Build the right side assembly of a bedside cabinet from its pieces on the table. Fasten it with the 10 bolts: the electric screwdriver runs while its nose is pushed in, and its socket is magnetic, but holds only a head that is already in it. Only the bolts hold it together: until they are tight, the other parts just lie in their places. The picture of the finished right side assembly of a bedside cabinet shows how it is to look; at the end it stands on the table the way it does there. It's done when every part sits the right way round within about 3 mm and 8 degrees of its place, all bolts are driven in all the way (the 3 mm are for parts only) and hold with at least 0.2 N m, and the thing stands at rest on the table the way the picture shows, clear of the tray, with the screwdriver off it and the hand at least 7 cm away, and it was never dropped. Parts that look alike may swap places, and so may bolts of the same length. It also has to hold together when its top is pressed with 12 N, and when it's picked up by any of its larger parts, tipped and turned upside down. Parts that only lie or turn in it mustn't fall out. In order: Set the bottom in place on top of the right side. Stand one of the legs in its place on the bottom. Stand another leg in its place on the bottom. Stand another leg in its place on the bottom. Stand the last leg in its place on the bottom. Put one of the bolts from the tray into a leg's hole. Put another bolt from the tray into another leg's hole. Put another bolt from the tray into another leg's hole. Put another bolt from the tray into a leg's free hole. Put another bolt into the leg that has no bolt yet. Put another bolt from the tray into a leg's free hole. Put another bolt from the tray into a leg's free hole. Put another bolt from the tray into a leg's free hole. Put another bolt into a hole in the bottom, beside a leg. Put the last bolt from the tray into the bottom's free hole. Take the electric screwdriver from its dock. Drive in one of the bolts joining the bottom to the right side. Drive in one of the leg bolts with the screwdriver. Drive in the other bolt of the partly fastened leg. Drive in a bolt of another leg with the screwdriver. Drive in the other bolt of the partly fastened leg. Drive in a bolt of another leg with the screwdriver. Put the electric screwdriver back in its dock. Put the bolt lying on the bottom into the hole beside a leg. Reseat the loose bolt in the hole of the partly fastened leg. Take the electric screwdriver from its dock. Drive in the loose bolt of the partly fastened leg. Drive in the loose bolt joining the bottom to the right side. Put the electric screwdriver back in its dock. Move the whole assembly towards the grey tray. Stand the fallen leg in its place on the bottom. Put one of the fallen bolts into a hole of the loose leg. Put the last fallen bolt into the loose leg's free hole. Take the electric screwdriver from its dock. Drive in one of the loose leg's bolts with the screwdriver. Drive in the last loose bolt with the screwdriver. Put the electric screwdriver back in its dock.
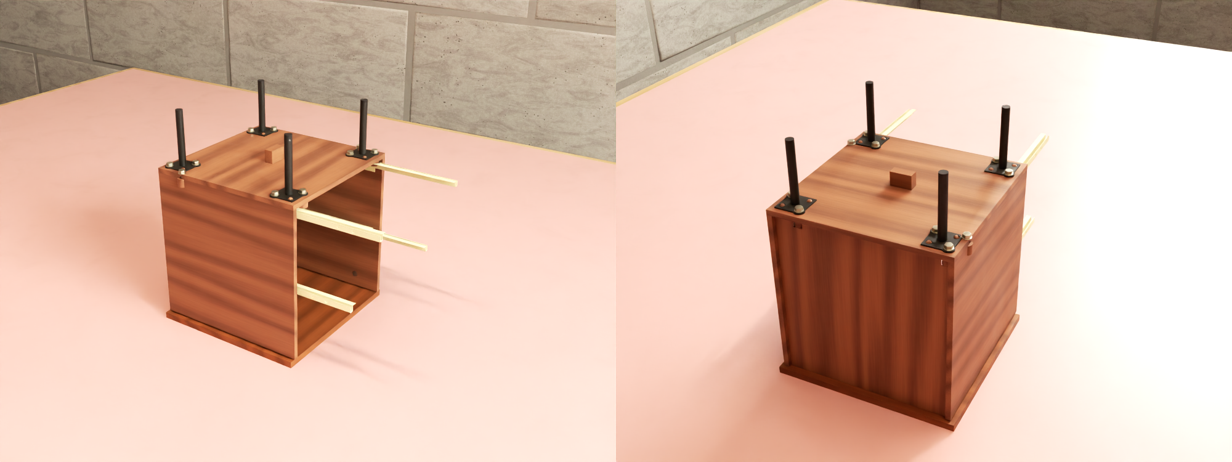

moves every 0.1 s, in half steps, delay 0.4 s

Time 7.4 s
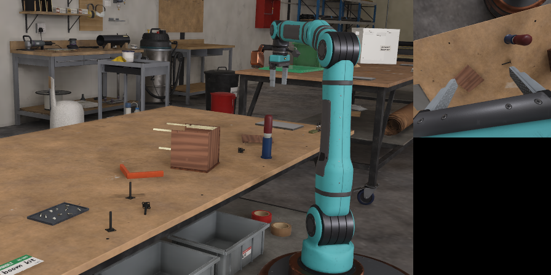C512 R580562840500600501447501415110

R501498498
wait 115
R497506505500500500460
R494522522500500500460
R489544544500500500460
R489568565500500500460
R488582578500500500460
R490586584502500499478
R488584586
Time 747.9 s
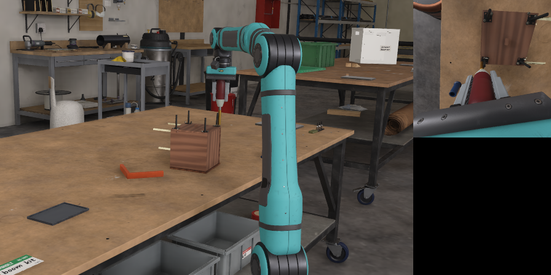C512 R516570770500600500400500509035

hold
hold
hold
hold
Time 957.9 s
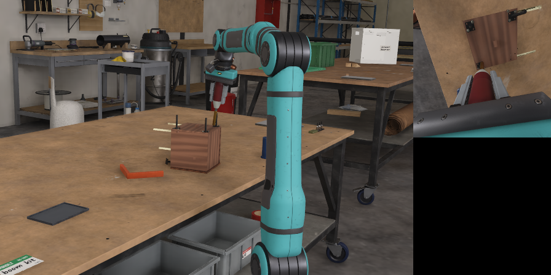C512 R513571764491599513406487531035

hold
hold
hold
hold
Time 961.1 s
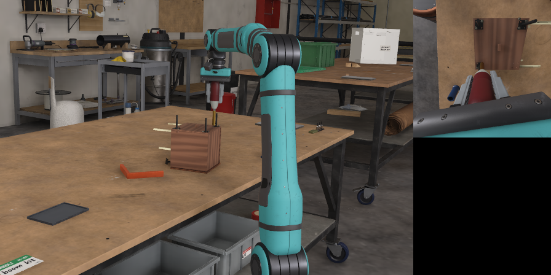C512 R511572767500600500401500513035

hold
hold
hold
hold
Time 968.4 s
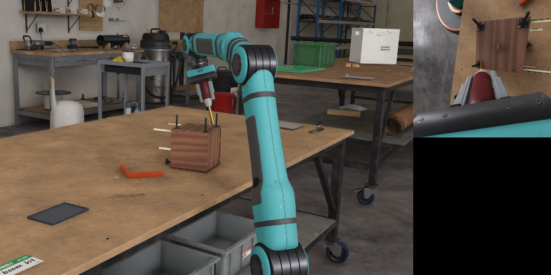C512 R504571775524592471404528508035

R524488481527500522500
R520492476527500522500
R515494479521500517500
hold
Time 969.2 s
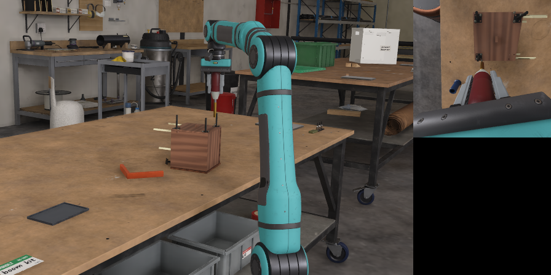C512 R511563773501600500401501513035

hold
hold
hold
hold
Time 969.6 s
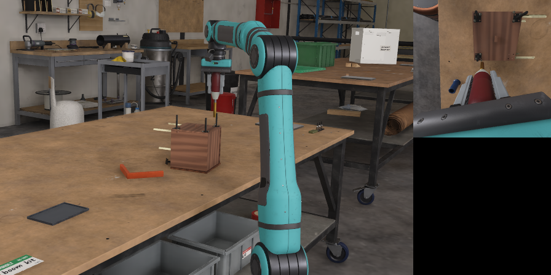C512 R511564773501600500401501513035

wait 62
R503500495
R505504495
R505506495
R503506495
R501504496
R499504498
R499504498
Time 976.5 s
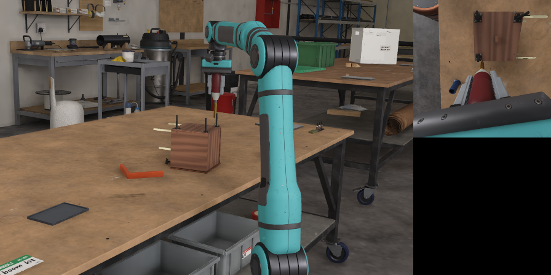C512 R512565772501600500401501513035

R499504498
R501504496
R501504496
R501504498
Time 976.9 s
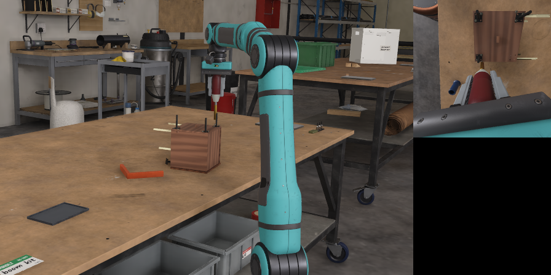C512 R512566772501600500401501513035

R501504498
R501504498
R501504496
R501504498
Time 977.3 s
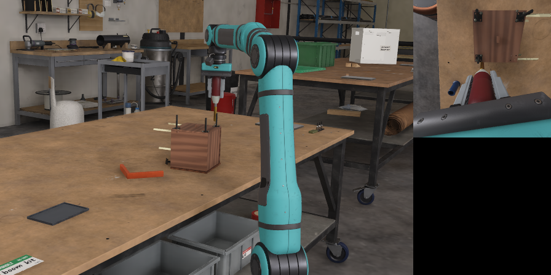C512 R512568772501600500401501513035

R501504498
R501504498
R499504498
R499504496
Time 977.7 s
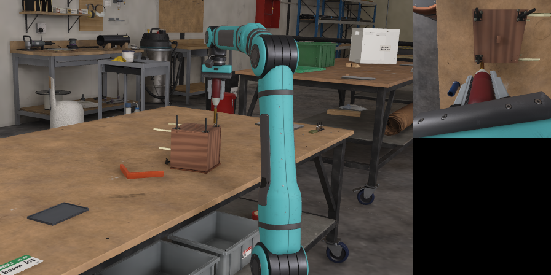C512 R512569772501600500401501513035

R499504496
R501506498
R501506498
R501506498
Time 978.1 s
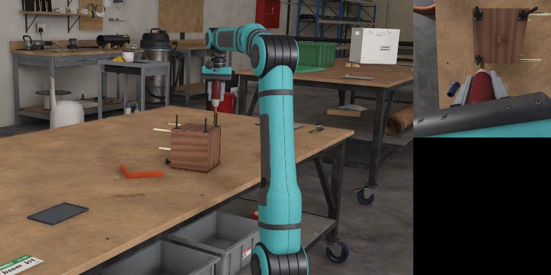C512 R512571772501600500401500513035

R501506498
R501508498
hold
hold
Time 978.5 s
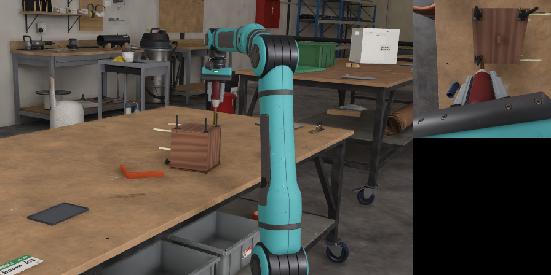C512 R512571772500600500401500513035

hold
hold
hold
hold
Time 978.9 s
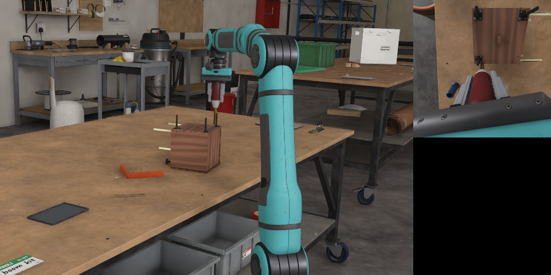C512 R512572772500600500401500513035

hold
hold
R499508496
R499510496
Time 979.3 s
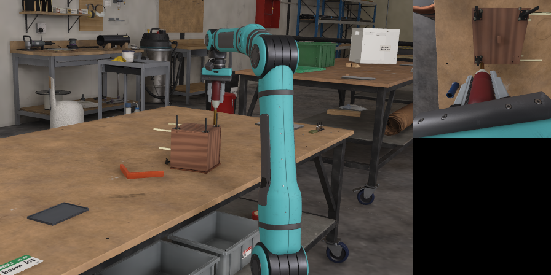C512 R512572772500600500401500513035

R499512496
R499512498
R499514498
R499518498
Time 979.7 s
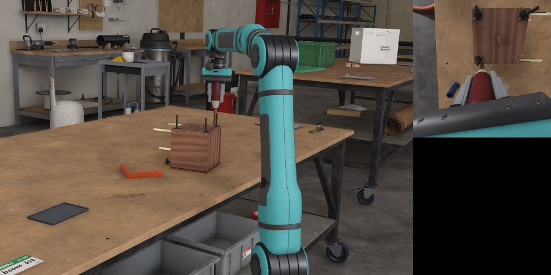C512 R512572772501600500401500513035

R499520498
R498520499
R498520499
hold
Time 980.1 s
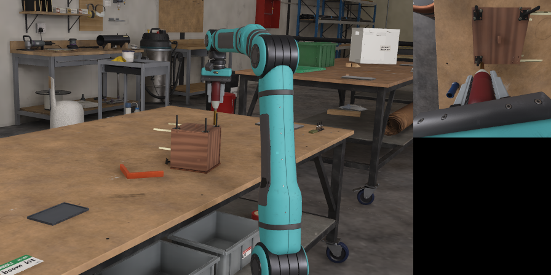C512 R512572772501600501401501513035

hold
hold
hold
hold
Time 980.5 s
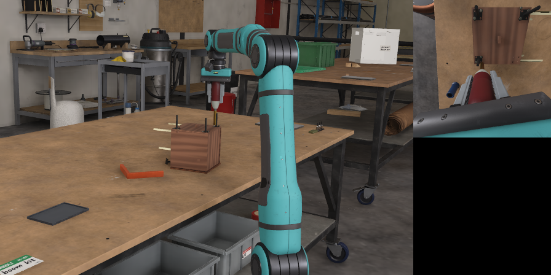C512 R512572772501600501401501513035

hold
hold
hold
hold
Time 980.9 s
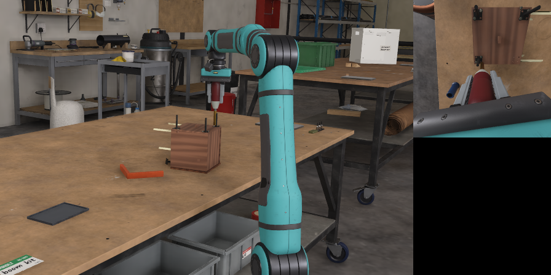C512 R512573772501600501401501513035

hold
hold
hold
hold
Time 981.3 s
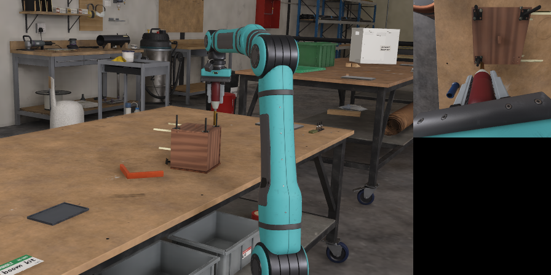C512 R512573772501600501401501513035

hold
hold
hold
hold
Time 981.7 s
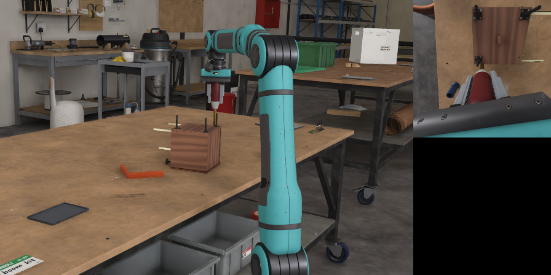C512 R512573772502600501401501513035

hold
hold
hold
hold
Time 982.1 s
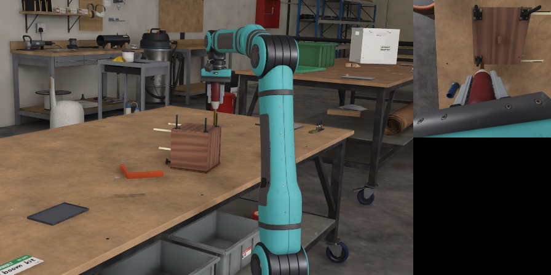C512 R512573772501600501401501513035

hold
hold
hold
hold
hold
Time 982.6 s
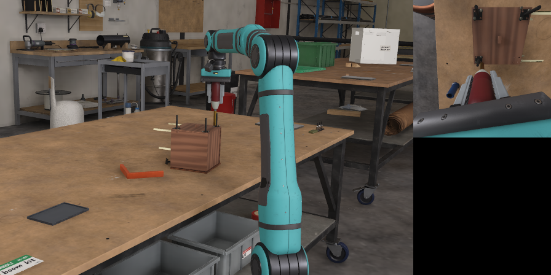C512 R512573772501600501401501513035

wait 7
R499510498
R499498498501500504500
R502492499499500504500
R504490499498500509500
R507494502495500512500
R509496504492502517500
R514496507491502519500
